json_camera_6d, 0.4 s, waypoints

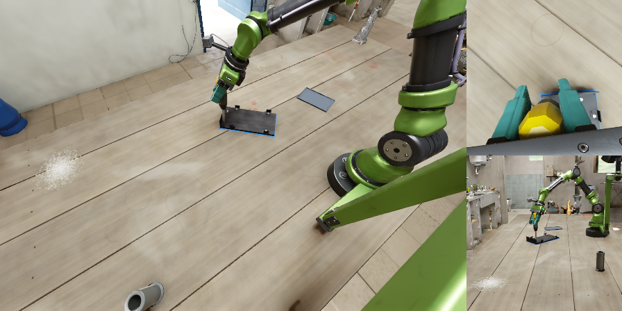R -57 -210 571, -47 41 78, 12 -85 52, 36. Camera 531, 0 -52 -85
{"arm": {"position": [-0.057, -0.210, 0.571], "rotation": [-0.874, -0.339, -0.349, 0.122, -0.848, 0.516], "gripper": 0.036}}

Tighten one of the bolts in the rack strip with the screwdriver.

{"arm": {"position": [-0.056, -0.207, 0.574], "rotation": [-0.872, -0.339, -0.353, 0.122, -0.848, 0.516], "gripper": 0.026}}
